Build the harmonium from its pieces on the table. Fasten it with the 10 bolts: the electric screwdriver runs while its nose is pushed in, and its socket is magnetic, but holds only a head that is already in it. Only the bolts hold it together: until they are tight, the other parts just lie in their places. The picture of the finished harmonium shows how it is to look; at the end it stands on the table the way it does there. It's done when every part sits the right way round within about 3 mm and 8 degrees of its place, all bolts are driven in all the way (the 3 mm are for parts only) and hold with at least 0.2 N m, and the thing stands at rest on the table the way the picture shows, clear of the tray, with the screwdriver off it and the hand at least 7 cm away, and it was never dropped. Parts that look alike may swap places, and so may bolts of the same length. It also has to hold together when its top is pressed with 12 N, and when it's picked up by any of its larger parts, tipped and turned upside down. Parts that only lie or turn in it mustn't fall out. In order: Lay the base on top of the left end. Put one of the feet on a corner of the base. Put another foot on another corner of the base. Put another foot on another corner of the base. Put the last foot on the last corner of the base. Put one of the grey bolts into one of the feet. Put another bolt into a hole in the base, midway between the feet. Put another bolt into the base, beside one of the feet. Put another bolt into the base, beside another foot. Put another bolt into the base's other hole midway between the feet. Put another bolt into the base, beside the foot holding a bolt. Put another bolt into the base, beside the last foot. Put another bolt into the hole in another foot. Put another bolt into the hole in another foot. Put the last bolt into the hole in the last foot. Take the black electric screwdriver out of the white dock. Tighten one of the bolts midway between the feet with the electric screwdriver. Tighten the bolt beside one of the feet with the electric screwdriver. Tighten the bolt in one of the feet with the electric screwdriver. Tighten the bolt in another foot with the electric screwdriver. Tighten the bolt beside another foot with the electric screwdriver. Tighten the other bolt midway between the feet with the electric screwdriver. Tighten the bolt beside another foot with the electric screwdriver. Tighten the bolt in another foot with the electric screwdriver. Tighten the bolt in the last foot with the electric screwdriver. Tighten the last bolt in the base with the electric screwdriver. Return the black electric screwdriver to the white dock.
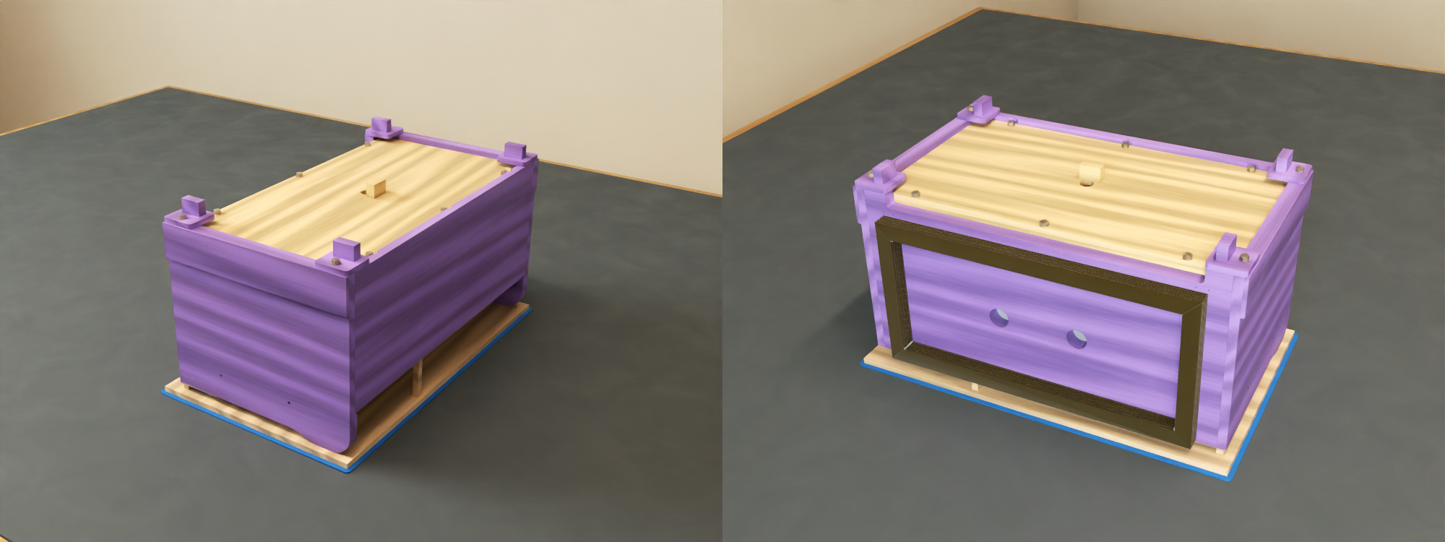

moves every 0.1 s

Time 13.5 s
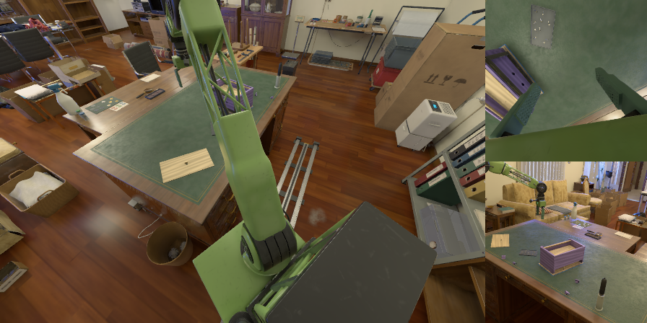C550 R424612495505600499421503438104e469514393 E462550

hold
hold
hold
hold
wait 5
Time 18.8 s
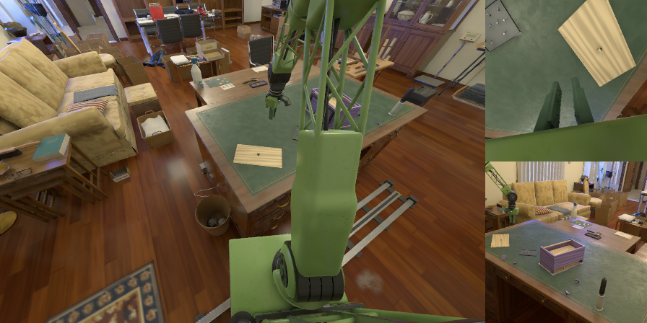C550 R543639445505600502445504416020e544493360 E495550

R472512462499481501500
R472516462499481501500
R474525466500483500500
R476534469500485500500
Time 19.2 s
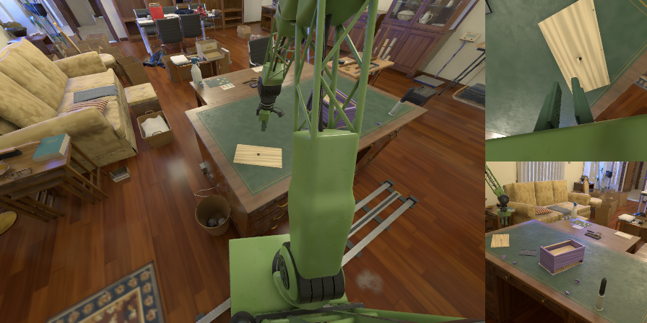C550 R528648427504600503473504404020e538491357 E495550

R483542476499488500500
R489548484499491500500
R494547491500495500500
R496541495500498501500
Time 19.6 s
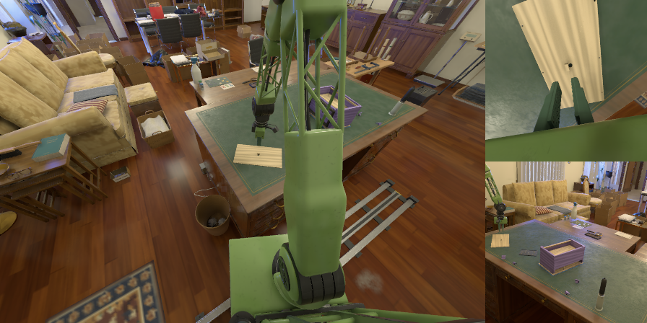C550 R524668420504600503484503401020e532499368 E495550

R498531497500499501500
R500522500
R500513500
R500510499
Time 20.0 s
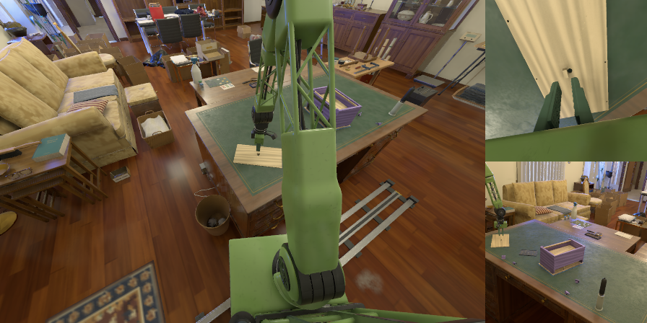C550 R523677420503600503485503401020e531506376 E495550

R500507499
R500503500
hold
hold
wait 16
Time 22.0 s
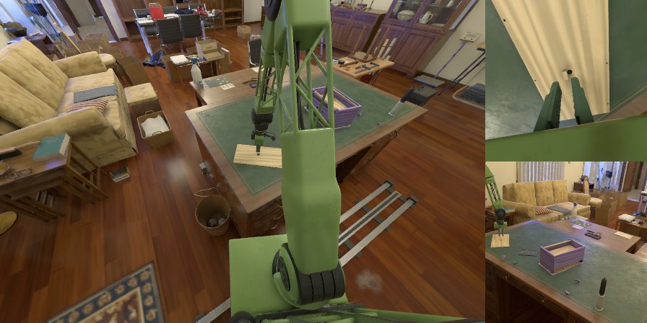C550 R523678420503600503485503401020e530507377 E495550

R500504500
R501510500
R503515500
R503516500
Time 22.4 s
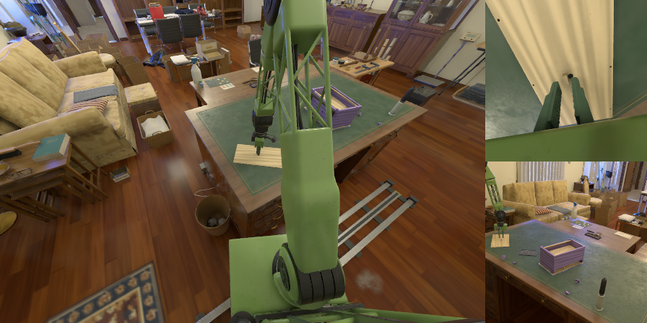C550 R524682420503600503485503401020e530510380 E495550

R502514500
R501511500
R501508500
R500505500
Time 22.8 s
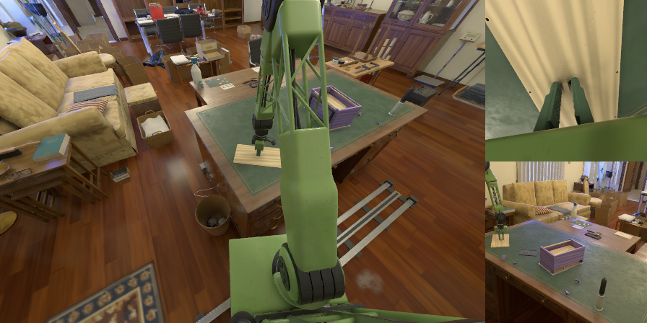C550 R524687420503600502485503401020e530513384 E495550

R500502500
hold
R500500500500500500481
hold
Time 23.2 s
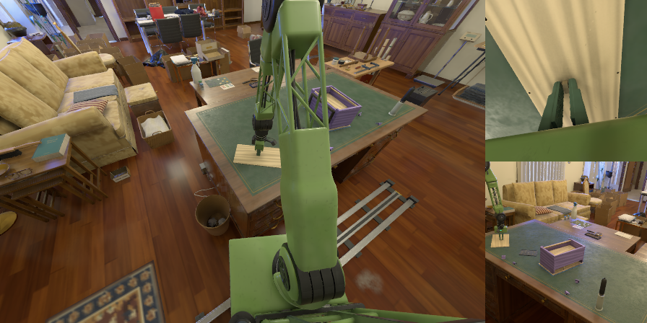C550 R524688420503600502485503401012e530514385 E495550

hold
hold
R500500500
hold
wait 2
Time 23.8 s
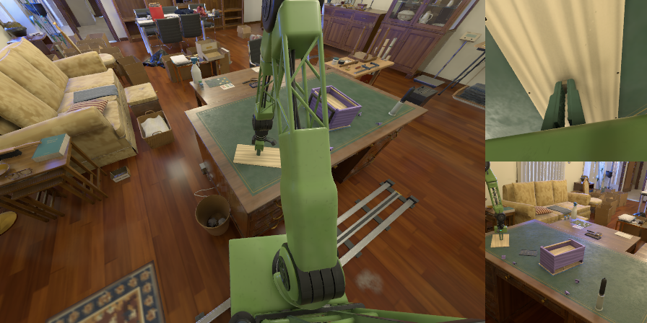C550 R524688420503600502485503401007e530514385 E495550

hold
hold
hold
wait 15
R500497500
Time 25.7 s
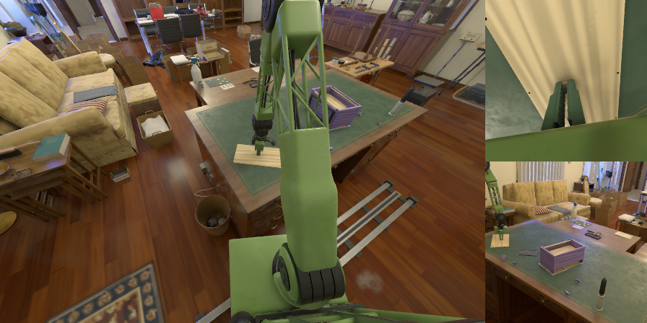C550 R524687420503600502485503401007e530514385 E495550

R500493500
R500488500
R500484500
R499477500
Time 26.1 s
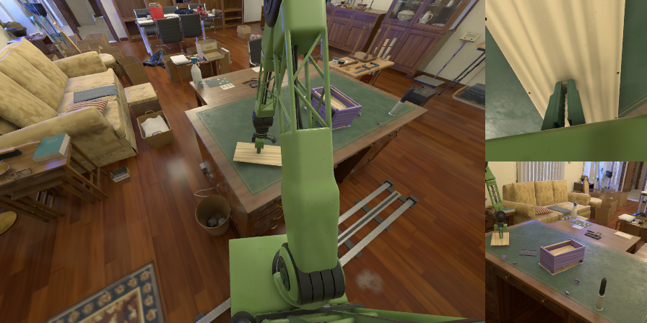C550 R524682420503600503485503401007e531510381 E495550

R498468501
R496460504500501500500
R493454509500503500500
R487456516500505500500
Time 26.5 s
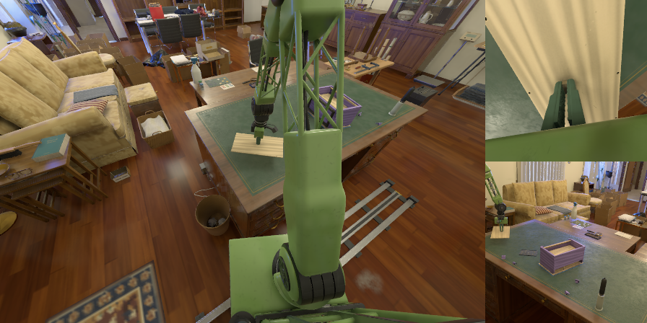C550 R522664423503600503482503402007e531500369 E495550

R479464524500507500500
R473475532500509500500
R469484536500510500500
R468489537500511500500
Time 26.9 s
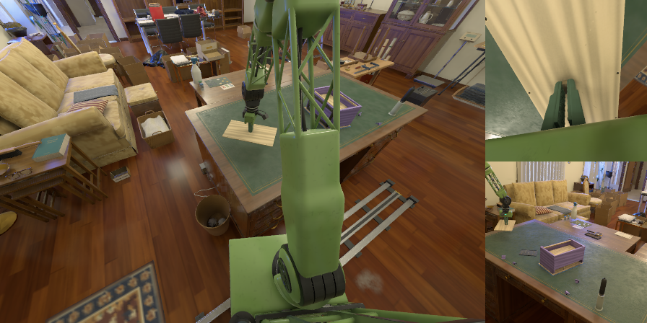C550 R511654436504600502469503405007e526498365 E495550

R468490538500512500500
R468487538500511501500
R468483538501511501500
R469481537501510500500
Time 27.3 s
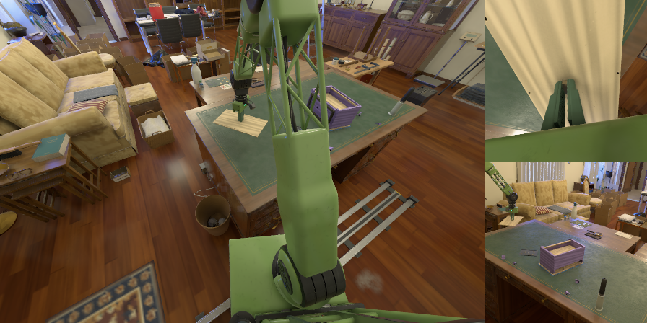C550 R497648452504600501453503412007e519503370 E495550

R470479535500510500500
R474479530500509501500
R478481524501507501500
R484485518501505500500
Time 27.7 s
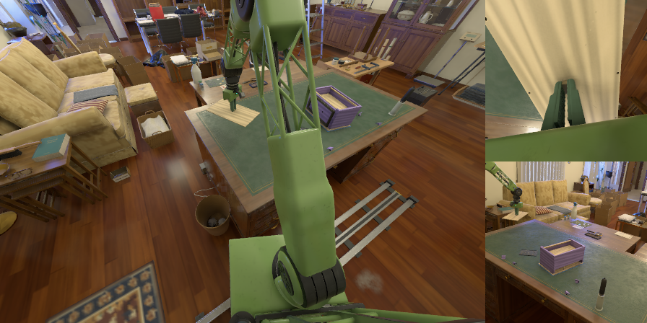C550 R487639465504600501442503418007e514506373 E495550

R489490513500504500500
R493492508
R495494505500502500500
R496496504
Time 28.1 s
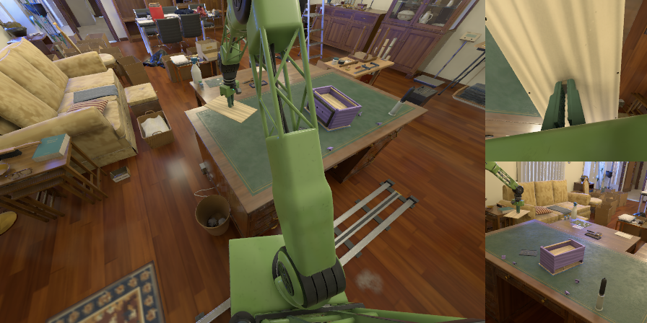C550 R484636468505600501439503421007e513508374 E495550

hold
hold
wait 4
B501497498
R500499499 B504491491
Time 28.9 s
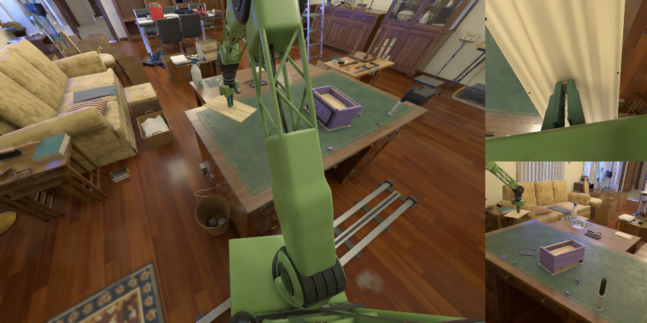C550 R484636468505600501439503421007e512508374 E495550

B509481480
R501500501500500501500 B514471469
R502500501 B519462460
B524455453
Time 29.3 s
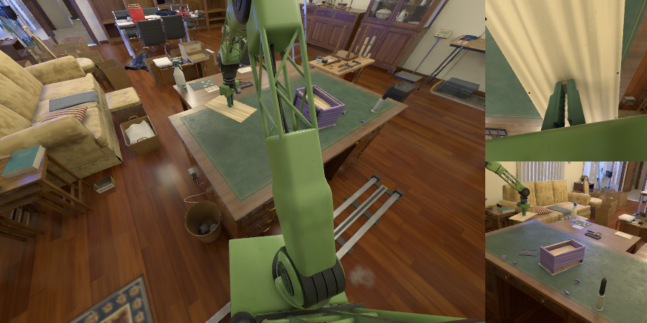C550 R484636468504600501439503421007e513507374 E495550

B529450447
B533447442
B537446439
B540447439
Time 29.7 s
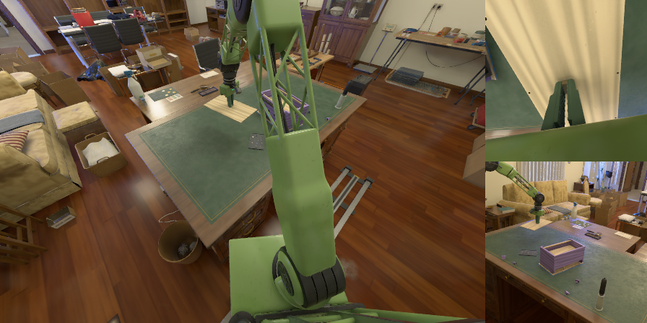C550 R484636468504600501439503421007e513507374 E495550

B542450440
B541455443
B539461448
B536468455
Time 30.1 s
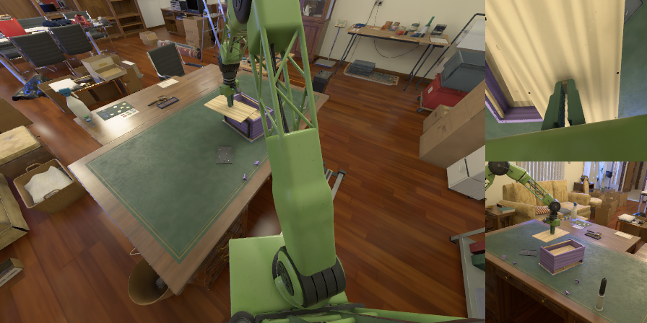C550 R484636468504600501439503421007e512508374 E495550

B530474463
B523481471
B515489481
B507496492
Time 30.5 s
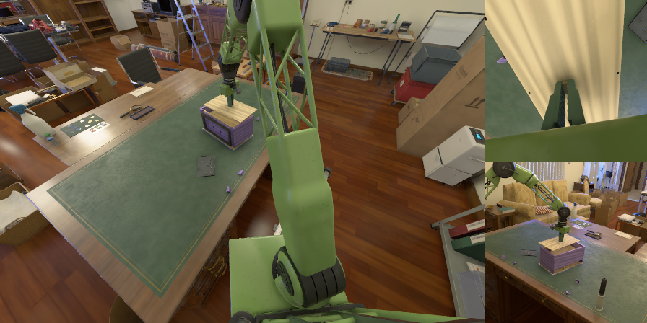C551 R484636468504600500439503421007e513508373 E495550

hold
hold
hold
R500500500
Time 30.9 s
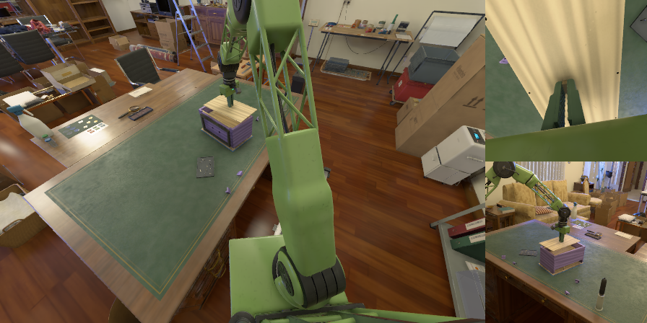C550 R484636468504600501439503421007e513507373 E495550

hold
hold
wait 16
R500500503
R501501509500501500500
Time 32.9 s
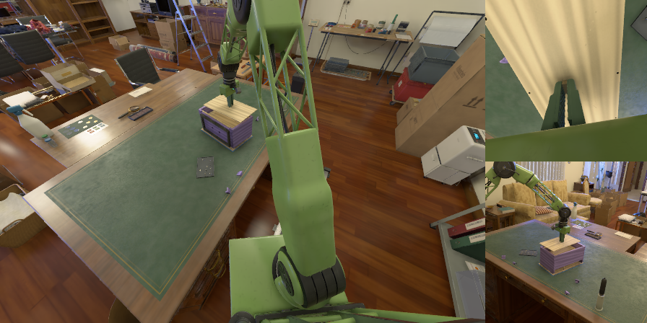C550 R484636469504600501439503421007e512508374 E495550

R504502518500502500500
R506502530500502500500
R508503539500503500500
R509503544500504500500
